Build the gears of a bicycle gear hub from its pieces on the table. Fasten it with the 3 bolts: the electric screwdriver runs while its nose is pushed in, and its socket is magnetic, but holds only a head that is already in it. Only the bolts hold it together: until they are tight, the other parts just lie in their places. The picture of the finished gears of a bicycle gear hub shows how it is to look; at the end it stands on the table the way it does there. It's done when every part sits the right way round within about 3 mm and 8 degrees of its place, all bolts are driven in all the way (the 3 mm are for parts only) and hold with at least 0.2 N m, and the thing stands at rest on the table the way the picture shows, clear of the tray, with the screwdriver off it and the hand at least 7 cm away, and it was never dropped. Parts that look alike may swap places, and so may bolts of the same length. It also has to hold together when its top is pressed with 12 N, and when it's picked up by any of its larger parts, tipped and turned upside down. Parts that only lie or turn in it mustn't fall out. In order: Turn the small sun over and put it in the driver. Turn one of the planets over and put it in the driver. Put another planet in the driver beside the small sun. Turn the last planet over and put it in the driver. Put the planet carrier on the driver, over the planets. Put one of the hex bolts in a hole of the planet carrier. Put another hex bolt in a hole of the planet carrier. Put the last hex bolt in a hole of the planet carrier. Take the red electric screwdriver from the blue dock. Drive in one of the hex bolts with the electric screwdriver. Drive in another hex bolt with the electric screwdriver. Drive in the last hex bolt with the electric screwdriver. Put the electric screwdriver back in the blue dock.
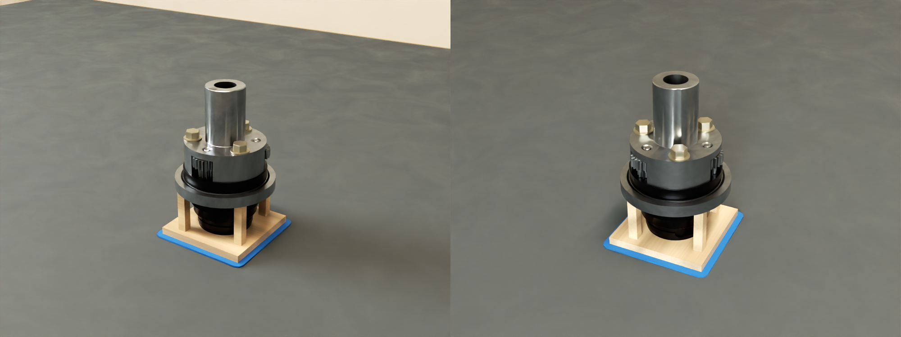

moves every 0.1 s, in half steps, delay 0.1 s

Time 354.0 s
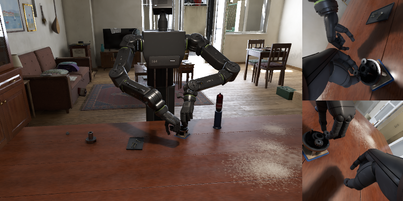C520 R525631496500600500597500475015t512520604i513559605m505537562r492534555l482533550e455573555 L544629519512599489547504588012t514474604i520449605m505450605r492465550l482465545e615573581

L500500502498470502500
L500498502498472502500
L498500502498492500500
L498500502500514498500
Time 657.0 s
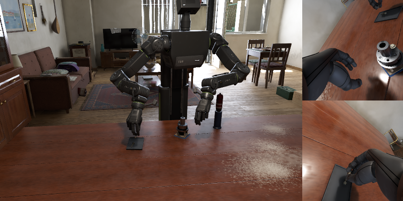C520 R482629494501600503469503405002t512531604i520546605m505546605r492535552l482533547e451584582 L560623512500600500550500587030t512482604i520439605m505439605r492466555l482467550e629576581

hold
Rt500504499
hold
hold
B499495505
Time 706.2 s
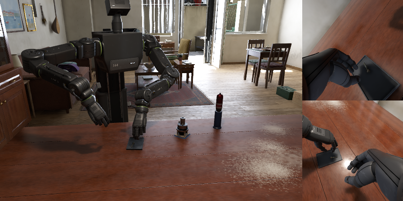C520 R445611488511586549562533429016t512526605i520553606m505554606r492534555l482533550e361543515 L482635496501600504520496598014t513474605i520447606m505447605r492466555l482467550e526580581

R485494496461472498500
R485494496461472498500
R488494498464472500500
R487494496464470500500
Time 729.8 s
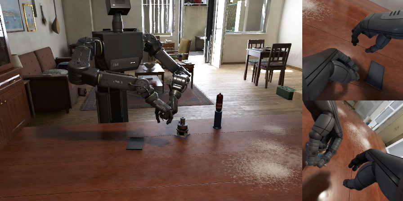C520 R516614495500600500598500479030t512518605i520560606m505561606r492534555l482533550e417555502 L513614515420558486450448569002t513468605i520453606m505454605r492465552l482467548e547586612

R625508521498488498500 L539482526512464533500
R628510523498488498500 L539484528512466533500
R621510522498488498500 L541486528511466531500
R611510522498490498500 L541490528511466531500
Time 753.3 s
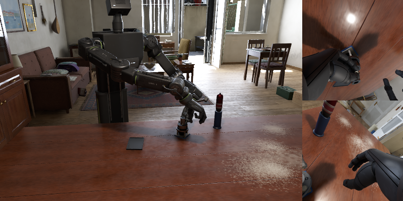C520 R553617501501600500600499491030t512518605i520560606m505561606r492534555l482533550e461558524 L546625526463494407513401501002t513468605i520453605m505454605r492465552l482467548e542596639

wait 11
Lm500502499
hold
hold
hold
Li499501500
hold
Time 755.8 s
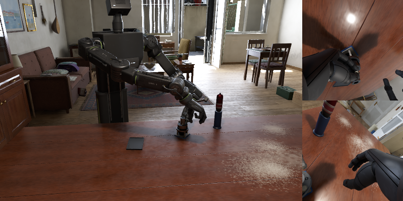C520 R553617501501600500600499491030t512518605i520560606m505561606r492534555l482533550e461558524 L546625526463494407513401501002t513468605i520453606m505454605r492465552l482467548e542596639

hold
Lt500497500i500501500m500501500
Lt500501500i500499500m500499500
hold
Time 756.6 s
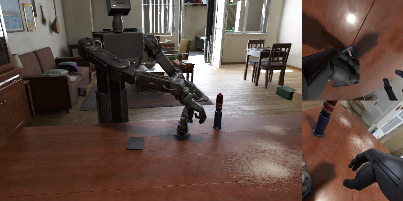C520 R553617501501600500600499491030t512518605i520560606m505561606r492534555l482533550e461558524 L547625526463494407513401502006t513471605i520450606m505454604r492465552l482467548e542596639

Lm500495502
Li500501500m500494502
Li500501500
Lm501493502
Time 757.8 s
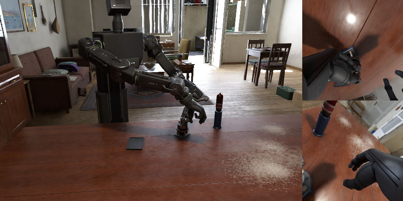C520 R553617501501600500600499491030t512518605i520560606m505561606r492534555l482533550e460558524 L547625528463494407513401501011t513471605i520450606m505446607r492465552l482467548e542596640

L509488527t500500499m500504498r500501502
L509486529t500504499i500496500m500499498r500501503l500500502
L509484531
L507484527
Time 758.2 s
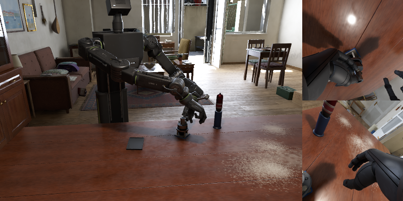C520 R553617501501600500600499491030t512518605i520560606m505561606r492534555l482533550e460558524 L549624532464494407513401501012t513473604i520448606m505448605r492466555l482467549e543595644

L506486521m500499500
L502490514
hold
hold
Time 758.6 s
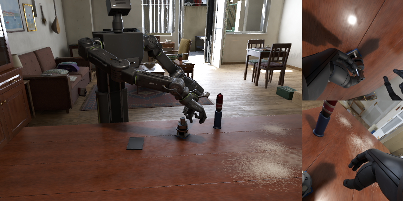C520 R553617501501600500600499491030t512518605i520560606m505561606r492534555l482533550e460558524 L550622535463494407513401501017t513475604i520446606m505446605r492466555l482467550e544594647

hold
L498498500
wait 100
L498494500
L498488500
L498478500
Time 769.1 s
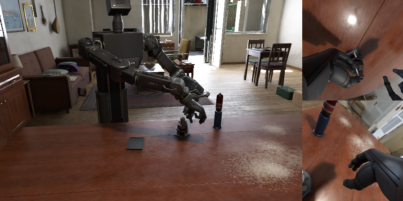C520 R553617501501600500600499491030t512518605i520560606m505561606r492534555l482533550e460558524 L550621535463494407513401502017t513475604i520446606m505446605r492466555l482467550e544593648

L498466500
L498452502
L499440504
L499432504
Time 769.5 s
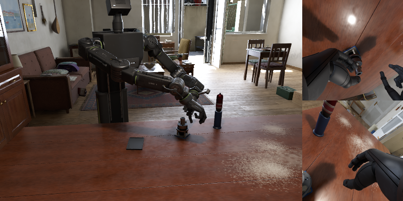C520 R553617501501600500600499491030t512518605i520560606m505561606r492534555l482533550e460558524 L551616536463494407513401501017t513475604i520446606m505446605r492466555l482467550e545592648

L498428502
L496426501
L496424501
L496426501
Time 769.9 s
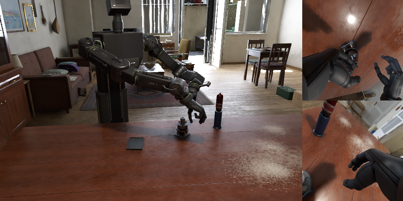C520 R553617501501600500600499491030t512518605i520560606m505561606r492534555l482533550e460558524 L551604536463494407513401501017t513475604i520446606m505446605r492466555l482467550e549588649

L498426500
L498426498
L496426499
L496428499
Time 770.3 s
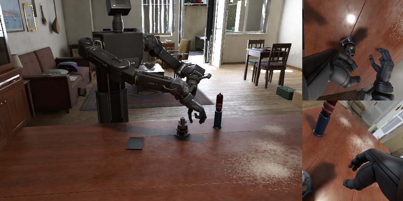C520 R553617501501600500600499491030t512518605i520560606m505561606r492534555l482533550e460558524 L551593536463494407513401501017t513475604i520446606m505446605r492466555l482467550e552585649

L496434499
L496446499
L498460500
L498474500
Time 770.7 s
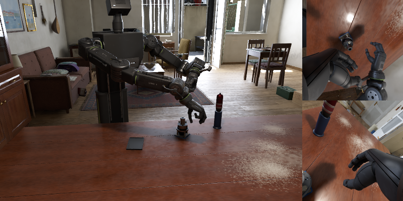C520 R553617501501600500600499491030t512518605i520560606m505561606r492534555l482533550e460558524 L550583536463494407513401501017t513475604i520446606m505446605r492466555l482467550e555581648

hold
L496492501
hold
hold
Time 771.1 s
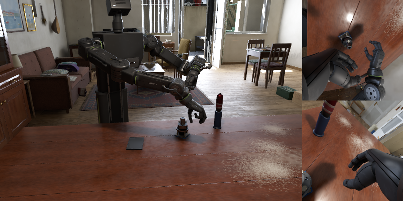C520 R553617501501600500600499491030t512518605i520560606m505561606r492534555l482533550e460558524 L550580536463494407513401501017t513475604i520446606m505446605r492466555l482467550e556580647

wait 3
B500501499
B501506495
B501514488
B502523481
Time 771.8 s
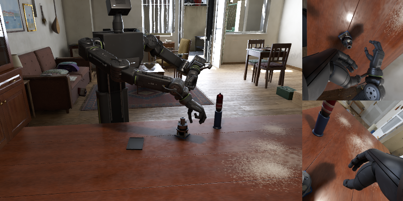C520 R553617501501600500599499490030t512518605i520560606m505561606r492534555l482533550e461558525 L550580535462494408513401501017t513475604i520446606m505446605r492466555l482467550e557580647

B503531474
B505539467
B506546461
B506552456
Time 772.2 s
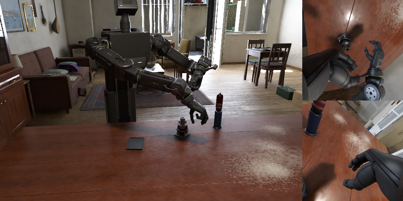C520 R556617498501600500598499481030t512518605i520560606m505561606r492534555l482533550e465558529 L556580533454494411513401500017t513475604i520446606m505446605r492466555l482467550e570580644

B507556453
B508559450
B508560448
B508561447
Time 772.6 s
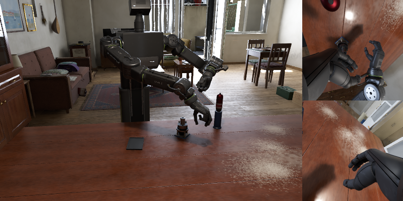C520 R559617494501600500595499467030t512518605i520560606m505561606r492534555l482533550e474558538 L565580528442494419513401498017t513475604i520446606m505446605r492466555l482467550e593580636

B508561448
B507559450
B507555453
B506551457
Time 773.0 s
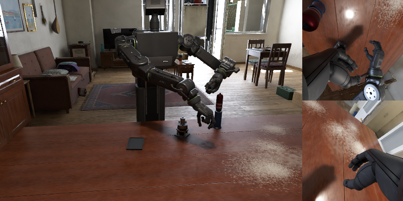C520 R562617489501600500588499453030t512518605i520560606m505561606r492534555l482533550e484558545 L573581522430494429513401496017t513475604i520446606m505446605r492466555l482467550e618580624

B505545462
B505538468
B504531474
B502523481
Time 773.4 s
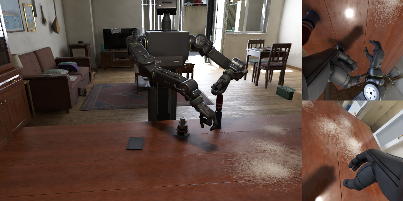C520 R564617484501600500582499443030t512518605i520560606m505561606r492534555l482533550e494558550 L578581516422494437512401495017t513475604i520446606m505446605r492466555l482467550e637580610

B501514488
hold
hold
hold
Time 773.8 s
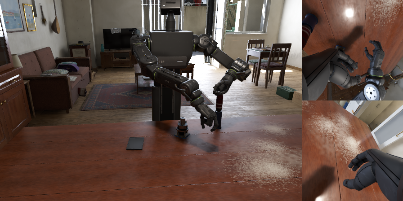C520 R564617483501600500581499441030t512518605i520560606m505561606r492534555l482533550e495558551 L579580515421494439512401495017t513475604i520446606m505446605r492466555l482467550e640580608

hold
hold
hold
hold
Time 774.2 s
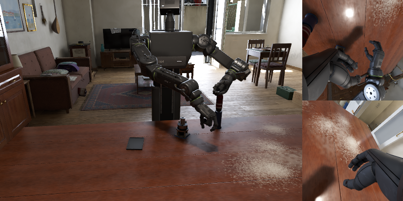C520 R564617483501600500581499441030t512518605i520560606m505561606r492534555l482533550e496558551 L579581515421494439512401495017t513475604i520446606m505446605r492466555l482467550e640580608

hold
hold
hold
hold
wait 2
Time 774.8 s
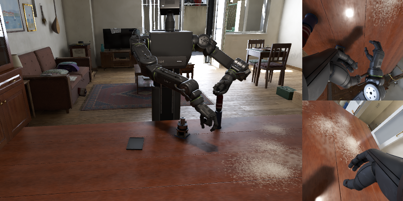C520 R564617483501600500581499441030t512518605i520560606m505561606r492534555l482533550e496558551 L579580515421494439512401495017t513475604i520446606m505446605r492466555l482467550e640580608

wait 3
Rt500498500i500504500m500501500r500500501
Rt500490501i500513501m500508501r500499510l501499503
Rt500480500i499519500m500518501r499507530l501499519
Rt500476498i498523498m499522500r497535544l498518538
Rt501481497m498521498r498550536l493548534
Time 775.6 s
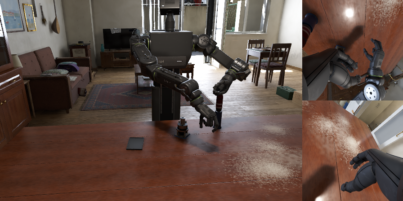C520 R564617483501600500581499441058t512504606i519576607m505573607r491535577l483530563e496558551 L579580515421494439512401495017t513475604i520446606m505446605r492466555l482467550e640580608

Ri499509498r499546516l493551516
Rm499506499r500524501l496536497
Rr500512498l500514494
Rl500507496
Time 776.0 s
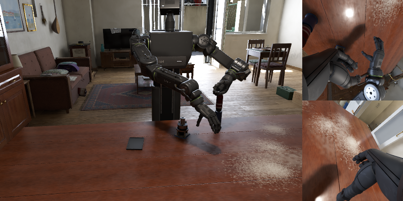C520 R564617483501600500581499441081t513490603i518589604m503590605r490587603l476585587e496558551 L579580515421494439512401495017t513475604i520446606m505446605r492466555l482467550e640580608

hold
hold
hold
Rl500502499
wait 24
R497496507498498500500t499511502i500492501m500494500r500494500l500496502 L501498504
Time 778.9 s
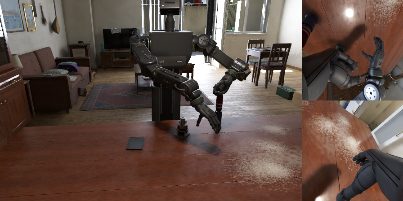C520 R564617483501600500581499441081t513489603i518589604m503590605r489590602l476588586e496558551 L579580515421494439512401495017t513475604i520446606m505446605r492466555l482467550e640580608

R498492514494496501500m500488500r500489500l500492504 L508500509
R502484526488494500500t500509501i500493500m500488500r500489500l500492504 L517498515
R505476542482490499500t500505500i500495500m500495500r500496500 L526496522498502498500
R505470556474484500500t500503500i500497500r500497500 L533494525495506495500
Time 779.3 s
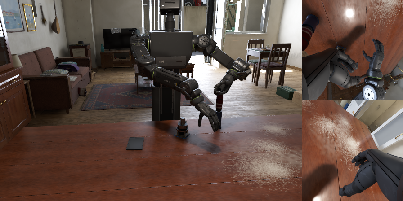C520 R564616485500600495582497443066t513500605i518580605m503578605r489579603l476580590e492558550 L581580516421494439512401495017t513475604i520446606m505446605r492466555l482467550e641580609

R506464570467478499500t500513500i500492501m500497500 L537494526492512489500
R507460578464474500500t500501500i500499500m500499500 L537494524489518484500
R510458582462474500500t500498500m500499500 L534492519484524478500
R510458582462474500500 L531494515482528475500
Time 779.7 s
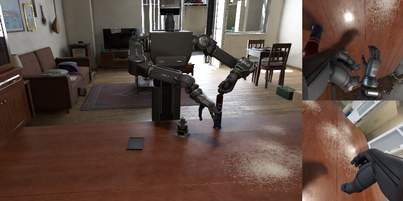C520 R566610495501597477588488455057t512506605i518575606m503576605r489577602l476579590e480556548 L586580520417496445506400499017t513475604i520446606m505446605r492466555l482467550e644577613

R509460580460474501500 L528496511479530473500
R509462580460474501500 L528498511479532473500
R509460580460474501500e468504503 L528498511479532471500e517468495
R509458580460474501500 L528498511479532471500e522456496
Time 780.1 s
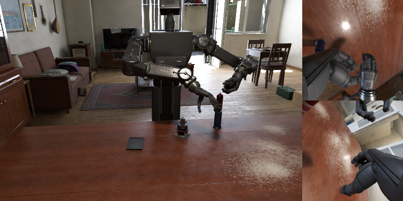C520 R568603508506588454594480474062t512503605i518577605m503577605r489577602l476579590e470557548 L592580522408505462490401512017t513475604i520446606m505446605r492466555l482467550e647573614

R509458576460474501500 L528498511479532471500e524450498
R509458576460474501500 L528498511479532471500
R509460576460474501500 L529498513479532471500e516464497
R509460578460474501500 L531496513479532471500e514464500
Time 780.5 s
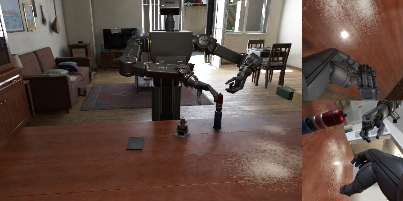C520 R570597518512577438597477490062t512503605i518577605m503577605r489577602l476579590e467557548 L596580524404515476479405525017t513475604i520446606m505446605r492466555l482467550e650567614

R507460580460474501500 L531496513479532471500e516458499
R507460578460474501500 L531494513479532471500e514458500
R505462576460474501500 L531496513479532471500
R506464574460474501500 L530496511479532471500e510470500
